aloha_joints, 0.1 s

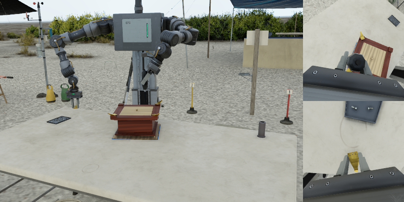R joints 48 70 -120 103 -21 -26 -75, 217 -487 60, 0 0 -100, 7 -100 0, 28. L joints 78 25 -76 59 -67 10 47, 681 151 359, 15 -55 -82, -96 -26 0, 31. Torso joints 936. Base. Camera 2355 507 698, -95 -18 -26, -18 98 -2
[1.363, 0.444, -1.323, 1.032, -1.162, 0.181, 0.819, 0.29, 0.832, 1.228, -2.097, 1.802, -0.364, -0.448, -1.301, 0.26, 0.936, 0.000, 0.000, 0.000]

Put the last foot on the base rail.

[1.364, 0.447, -1.321, 1.038, -1.164, 0.180, 0.822, 0.00, 0.916, 1.166, -2.093, 1.914, -0.499, -0.551, -1.237, 0.00, 0.936, 0.000, 0.000, 0.000]
